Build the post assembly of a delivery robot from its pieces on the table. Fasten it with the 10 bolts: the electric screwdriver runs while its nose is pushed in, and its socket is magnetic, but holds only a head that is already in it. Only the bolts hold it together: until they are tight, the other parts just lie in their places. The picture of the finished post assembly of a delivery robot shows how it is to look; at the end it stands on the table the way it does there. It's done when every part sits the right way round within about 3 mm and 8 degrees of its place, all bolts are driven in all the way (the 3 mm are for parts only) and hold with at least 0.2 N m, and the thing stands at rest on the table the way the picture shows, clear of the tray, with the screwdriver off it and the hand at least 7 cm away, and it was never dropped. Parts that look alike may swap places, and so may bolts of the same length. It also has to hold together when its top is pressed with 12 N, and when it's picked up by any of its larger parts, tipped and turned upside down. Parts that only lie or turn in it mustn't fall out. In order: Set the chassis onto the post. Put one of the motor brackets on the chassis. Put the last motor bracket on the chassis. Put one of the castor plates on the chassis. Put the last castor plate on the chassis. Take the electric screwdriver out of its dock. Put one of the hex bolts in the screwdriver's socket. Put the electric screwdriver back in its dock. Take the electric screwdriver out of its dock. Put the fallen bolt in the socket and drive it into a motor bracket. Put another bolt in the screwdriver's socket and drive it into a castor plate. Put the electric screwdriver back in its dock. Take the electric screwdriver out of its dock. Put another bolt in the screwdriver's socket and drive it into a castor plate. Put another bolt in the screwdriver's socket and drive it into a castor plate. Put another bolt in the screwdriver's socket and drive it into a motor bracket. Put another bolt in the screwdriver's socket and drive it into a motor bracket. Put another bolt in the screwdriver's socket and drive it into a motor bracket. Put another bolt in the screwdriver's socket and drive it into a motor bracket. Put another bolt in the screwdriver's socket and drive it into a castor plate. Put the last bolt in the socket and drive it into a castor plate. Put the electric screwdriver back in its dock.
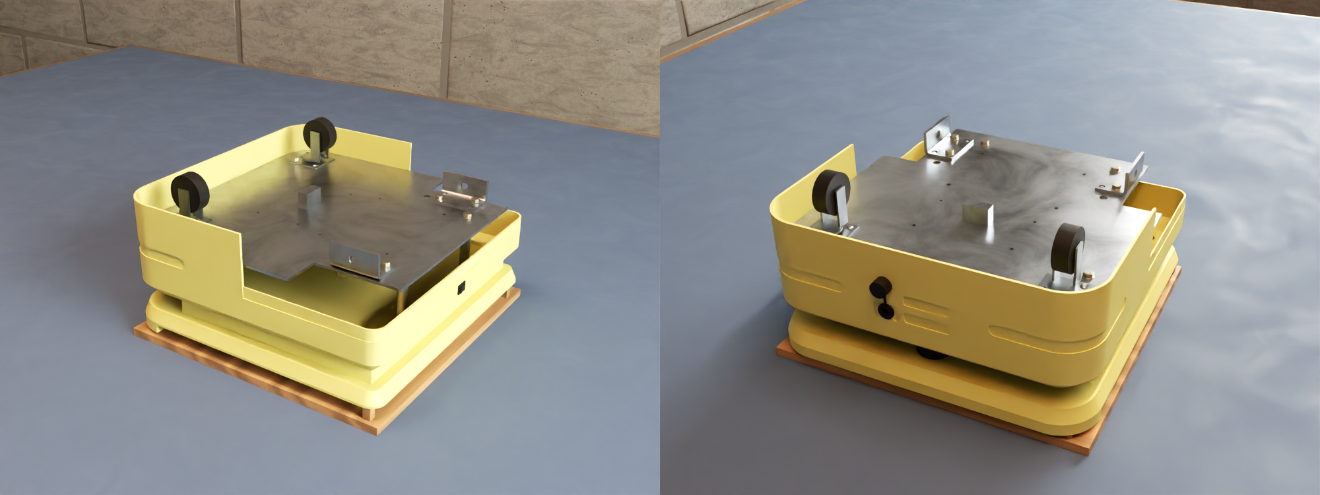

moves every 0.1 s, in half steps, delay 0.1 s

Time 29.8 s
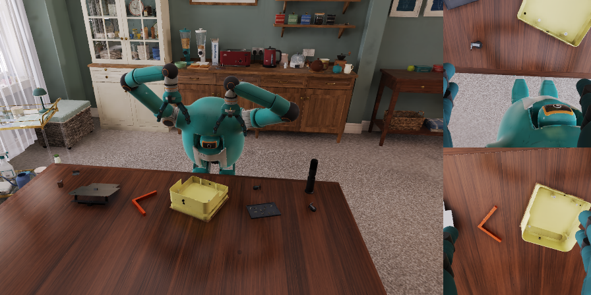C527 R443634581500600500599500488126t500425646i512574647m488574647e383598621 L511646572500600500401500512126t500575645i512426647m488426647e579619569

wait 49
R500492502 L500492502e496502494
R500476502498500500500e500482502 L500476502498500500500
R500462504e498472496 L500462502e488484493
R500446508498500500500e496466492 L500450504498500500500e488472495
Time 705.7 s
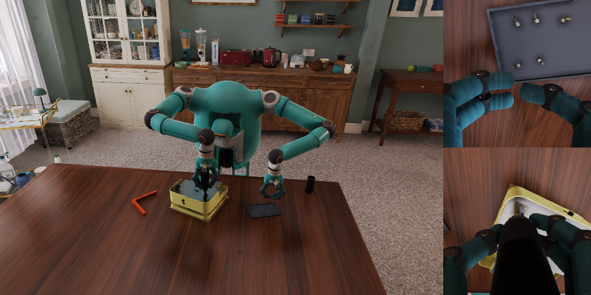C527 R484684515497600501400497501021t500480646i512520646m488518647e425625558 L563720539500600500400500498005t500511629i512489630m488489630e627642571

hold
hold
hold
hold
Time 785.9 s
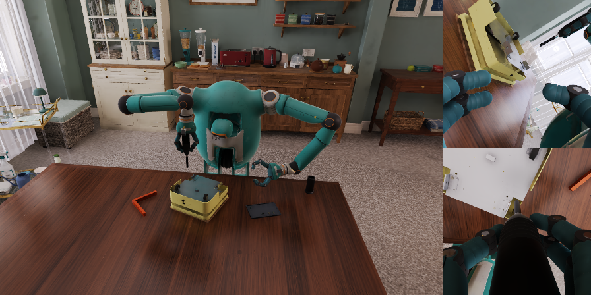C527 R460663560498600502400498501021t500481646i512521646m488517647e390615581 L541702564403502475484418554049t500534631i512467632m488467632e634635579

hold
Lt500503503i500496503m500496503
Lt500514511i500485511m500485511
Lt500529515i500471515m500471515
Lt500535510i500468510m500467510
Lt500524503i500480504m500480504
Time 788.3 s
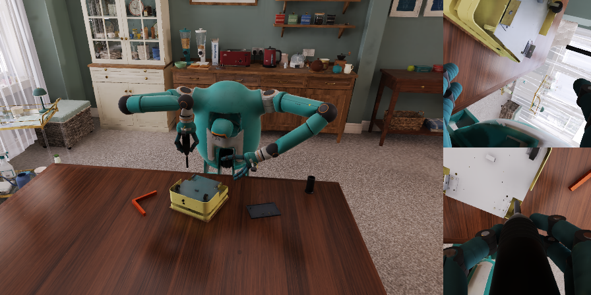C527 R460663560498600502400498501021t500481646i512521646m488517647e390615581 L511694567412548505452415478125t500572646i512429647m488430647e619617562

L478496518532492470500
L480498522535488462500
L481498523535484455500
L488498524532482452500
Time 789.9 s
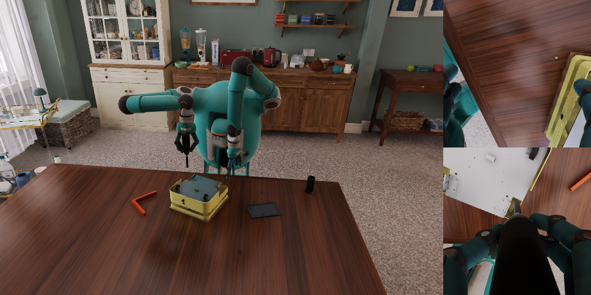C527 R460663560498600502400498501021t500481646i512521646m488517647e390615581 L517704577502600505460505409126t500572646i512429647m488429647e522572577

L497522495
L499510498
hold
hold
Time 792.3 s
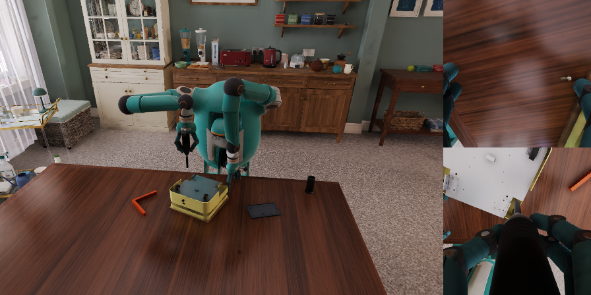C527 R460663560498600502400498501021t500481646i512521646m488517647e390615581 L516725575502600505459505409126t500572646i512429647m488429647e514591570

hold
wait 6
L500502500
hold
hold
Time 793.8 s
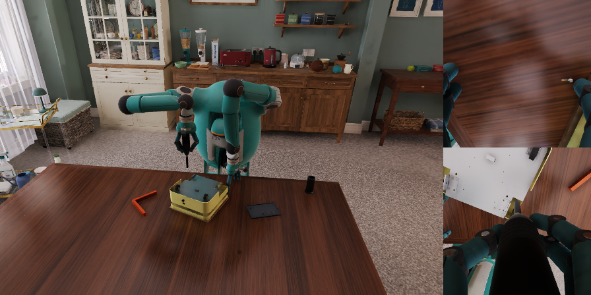C527 R460663560498600502400498501021t500481646i512521646m488517647e390615581 L516726575502600505459505409126t500572646i512429647m488429647e514592570

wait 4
Rt500530485
L501500502
L502502504
L504502507
L505500509
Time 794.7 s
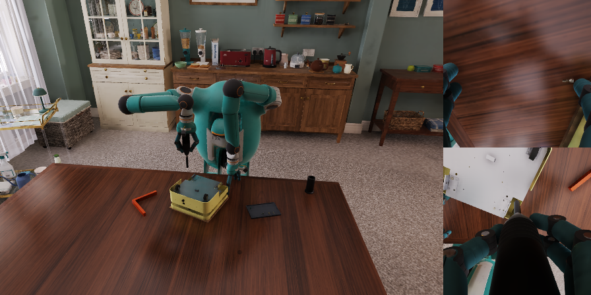C527 R460663560498600502400498501021t500480646i512521646m488517647e390615581 L516726576502600505459505409126t500572646i512429647m488429647e513593570

L504500507
L504502507
L504502507
L502502508
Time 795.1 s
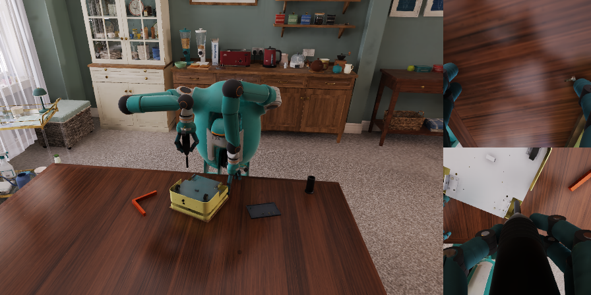C527 R460663560498600502400498501021t500480646i512521646m488517647e390615581 L517726577502600505459505409126t500572646i512429647m488429647e513593571

L502502508
L505500509
L505500509
L504502507
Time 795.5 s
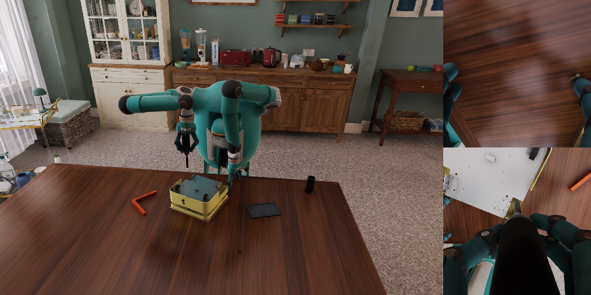C527 R460663560498600502400498501021t500480646i512521646m488517647e390615581 L518727579502600505459505409126t500572646i512429647m488429647e512594571

L504502507
L504502507
L502502508
L503502510
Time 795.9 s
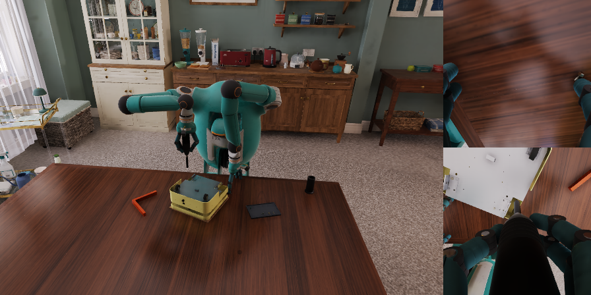C527 R460663560498600502400498501021t500480646i512521646m488517647e390615581 L519727581502600505459505409126t500572646i512429647m488429647e511594572

L505500509
L504500507
L504502507
L504502507
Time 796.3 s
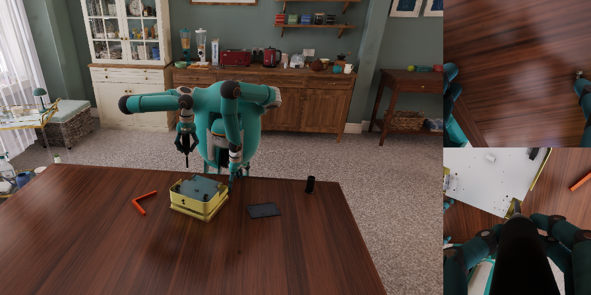C527 R460663560498600502400498501021t500480646i512521646m488517647e390615581 L520727583502600505459505409126t500572645i512429647m488429647e510595573

L505500509
L505500509
L504502507t500499500
L504502507
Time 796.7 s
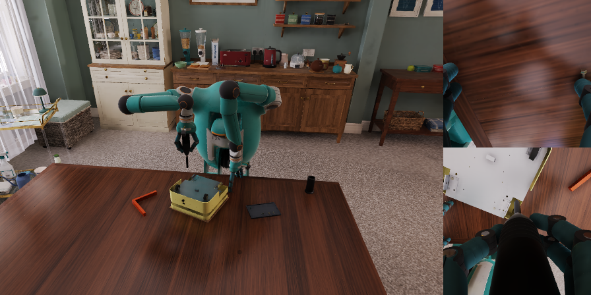C527 R460663560498600502400498501021t500480646i512521646m488517647e390615581 L520727584502600505459505409126t500573645i512429647m488429647e509595573

L504500507
L503500505
Lt500498501
hold
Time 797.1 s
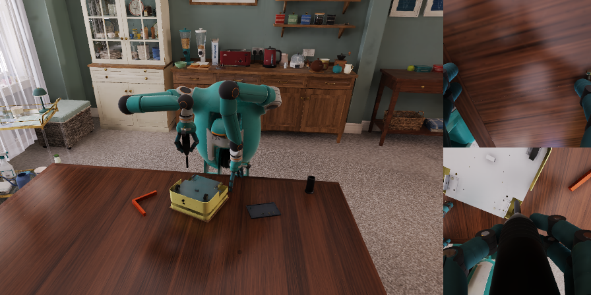C527 R460663560498600502400498501021t500480646i512521646m488517647e390615581 L521727585502600505459505409126t500573645i512429647m488429647e509596574

hold
Lt500497501i500502500m500501500
L500496500t500489500i500510500m500510500
L501490502t500488500i500512500m500512500
L500478500t500490500i500511500m500511500
L499466498t500494500i500511500m500511500
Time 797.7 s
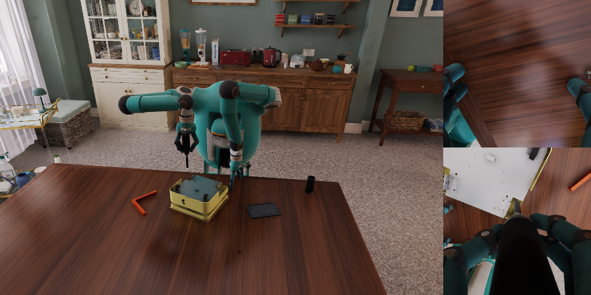C527 R460663560498600502400498501021t500480646i512521646m488517647e390615581 L521726586502600505459505409108t500563646i512438647m488438647e509595574

L499460498t500495500i500511500m500511500
L499460503t500495500i500511500m500511500
L499468503t500493500i500511500m500511500
L500478500t500492500i500511500m500511500
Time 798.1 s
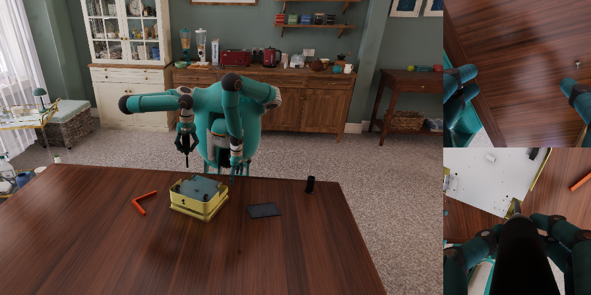C527 R460663560498600502400498501021t500480646i512521646m488517647e390615581 L521718586502600505459505409087t500556646i512451647m488451647e512586576

L499488498t500491500i500504500m500504500
L500496500t500491500i500504500m500504500
Lt500491500
Lt500501500i500503500m500503500
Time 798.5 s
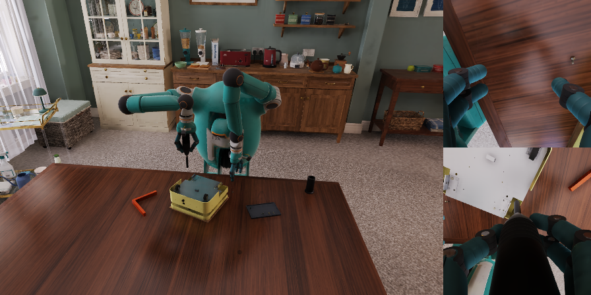C527 R460663560498600502400498501021t500480646i512521646m488517647e390615581 L521715586502600505459505409069t500546646i512460647m488460647e513582577

Lt500494499i500508499m500508499
Lt500487498i500513498m500513498
Lt500483497i500513498m500513498
Lt500502500i500494500m500494500
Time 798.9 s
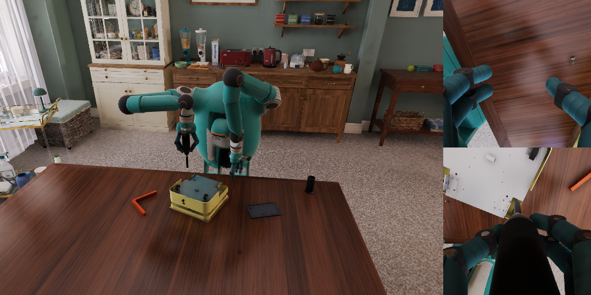C527 R460663560498600502400498501021t500480646i512521646m488517647e390615581 L521715586502600505459505409052t500537645i512468646m488468646e513582577

Li500490501m500490501
Lm500490501
hold
hold
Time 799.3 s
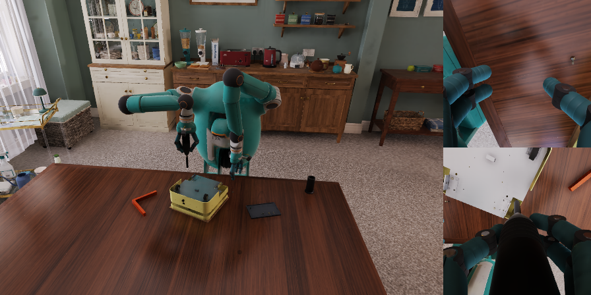C527 R460663560498600502400498501021t500480646i512521646m488517647e390615581 L521715586502600505459505409057t500538645i512464646m488464646e513582577

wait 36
Li500499500m500499500
Lt500507502i500492502m500493502
Lt500516504i500485503m500485503
Lt500530501i500472501m500472501
Lt500527499i500473499m500473499
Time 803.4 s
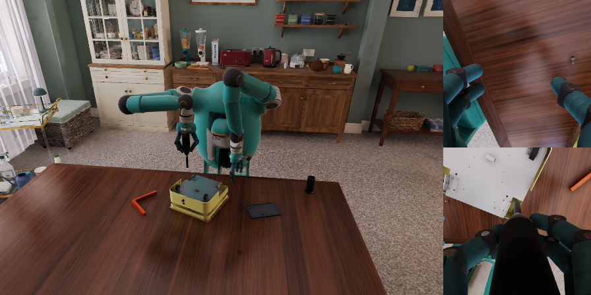C527 R460663560498600502400498501021t500480646i512521646m488517647e390615581 L521715586502600505459505409083t500551648i512451649m488451649e513582577

Lt500516498i500483498m500483498
Lt500508498i500490498m500490498
Lt500505498
hold
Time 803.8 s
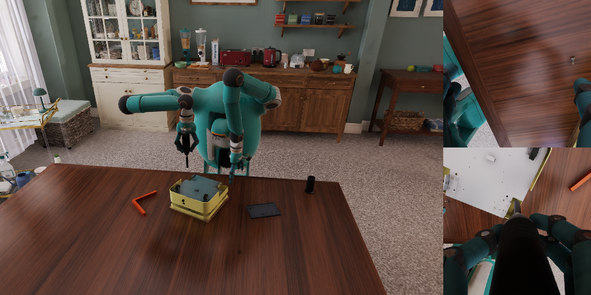C527 R460663560498600502400498501021t500480646i512521646m488517647e390615581 L521715586502600505459505409126t500574646i512427647m488427647e513582577

Lt500501500
Lt500499500
Lt500499500
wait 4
Lt500498500i500502500m500502500
L498502496497492499500t500490500i500511500m500511500
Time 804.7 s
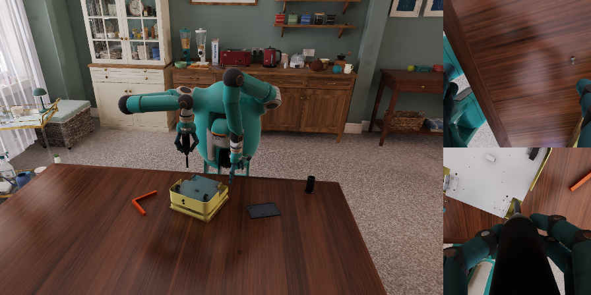C527 R460663560498600502400498501021t500480646i512521646m488517647e390615581 L521715586502600505459505409126t500575645i512426647m488426647e513582577

L496504488497480499500t500488500i500512500m500512500
L493506477497464499500t500489499i500510499m500510499
L490508467497448499500t500492499i500510499m500510499
L488510463497440499500t500494500i500511500m500511500
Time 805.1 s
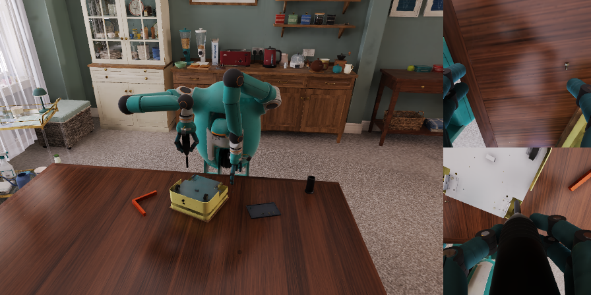C527 R460663560498600502400498501021t500480646i512521646m488517647e390615581 L520716583502600503474504404107t500563646i512438647m488438647e514583576

L485510463497438499500t500495500i500512500m500512500
L486512464497436499500t500494500i500512499m500512499
L487512462496436500500t500493500i500512494m500511495
L491508469497448499500t500492500i500512489m500512489
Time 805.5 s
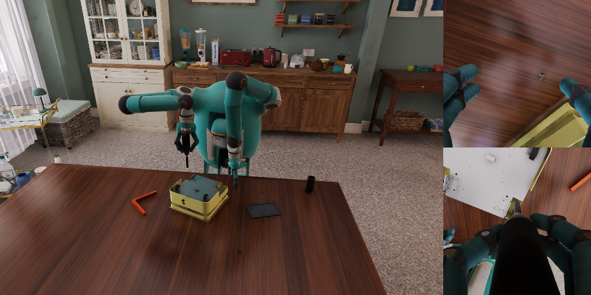C527 R460663560498600502400498501021t500480646i512521646m488517647e390615581 L517718575501600502521502402086t500555645i512452646m488452647e517585571

L494506479497462499500t500491499i500513486m500513485
L495506482498472501500t500491495i500511490m500511489
L496506484498474501500t500491492i500510495m500510495
L496504484498474501500t500490488i500509498m500510498
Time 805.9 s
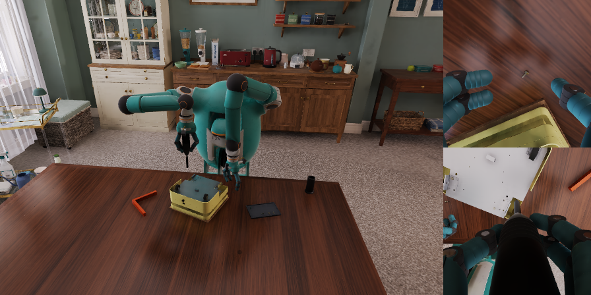C527 R460663560498600502400498501021t500480646i512521646m488517647e390615581 L516720569501600501551500414058t500544644i512469632m488469632e518587569

L494504485498474501500t500488488i500513499m500513499e508506489
L495504487498478501500t500490493i500512500m500512500e510504488
L496502493500488500500t500493497i500511500m500511500
Rm500479491 Lt500495499i500505500m500505500
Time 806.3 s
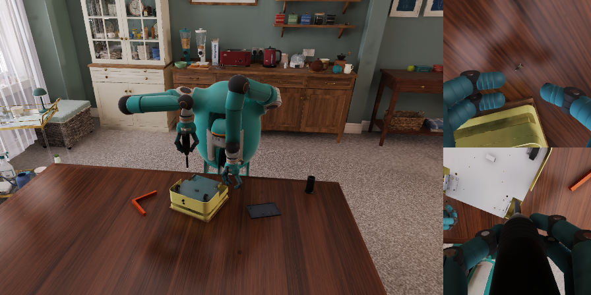C527 R460663560498600502400498501021t500480646i512521646m488517647e390616581 L515721566500600500567500426031t500530630i512482631m488483631e519588567

Lt500495500i500504500m500504500
Lt500489500
Lt500489500i500501500m500501500
Lt500497499i500502499m500502499
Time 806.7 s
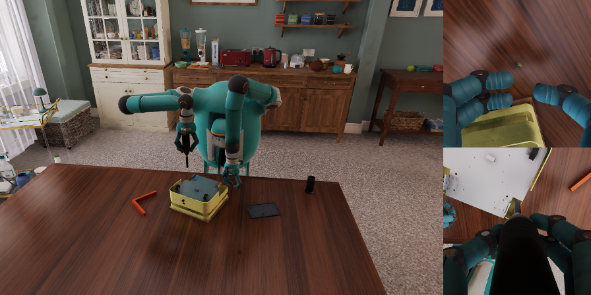C527 R460663560498600502400498501021t500480646i512521646m488517647e390615581 L514721565500600500568500427017t500523630i512489631m488489631e519588568

Lt500498498i500504498m500504498
Lt500495496i500506497m500506497
Lt500491495i500507496m500507496
hold
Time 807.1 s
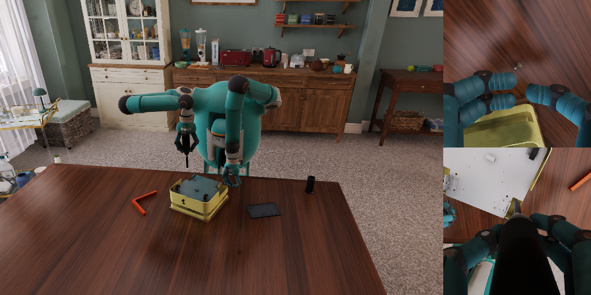C527 R460663560498600502400498501021t500480646i512521646m488517647e390615581 L514721565500600500568500426006t500516628i512492629m488492629e519588568

Lt500496499i500502499m500502499
Lt500502505i500493504m500493504
L500504500
L500512500e503514489
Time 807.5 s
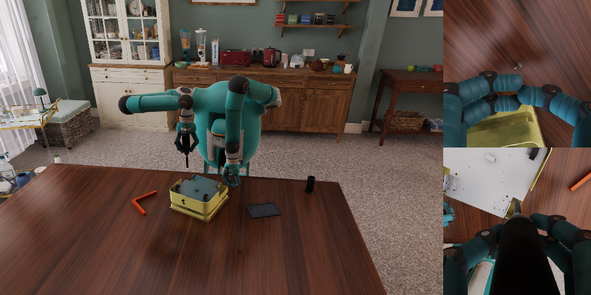C527 R460663560498600502400498501021t500480646i512521646m488517647e390615581 L514721565500600500568500426000t500510626i512495628m488495628e519588568

L502524499
L502536499500502500500
R500496500 L500538500e509540478
L501532502
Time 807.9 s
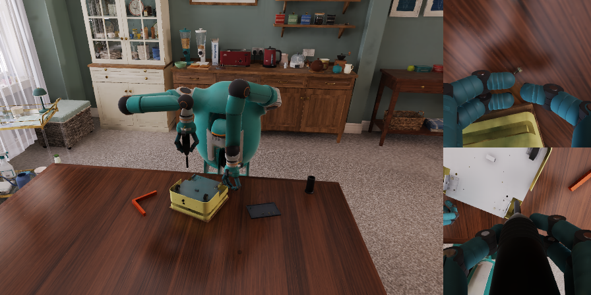C527 R460663560498600502400498501021t500480646i512521646m488517647e390615580 L515726565500600500567500426005t500512629i512490631m488490630e520593564

L500520500
L499514503
hold
L499502498
